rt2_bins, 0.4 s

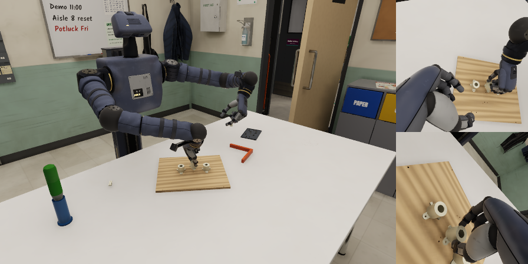R 488 13 58, 7 23 -97, -96 27 -1, 13, tips 15 27 124, 15 66 125, 7 45 63, -11 43 56, -22 42 51. L 519 188 227, -53 -53 -66, -85 31 43, 26, tips 15 -18 124, 15 -76 125, 7 -43 74, -10 -40 66, -22 -39 60. Camera 1186 -616 624, -66 63 -41, 69 73 0

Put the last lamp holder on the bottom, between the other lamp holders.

0 129 129 120 128 128 128 255 128 128 128 128 128 128 128 128 128 128 128 128 128 128 128 112 162 122 167 60 62 185 128 128 128 128 128 128 128 128 128 128 128 128 128 128 128
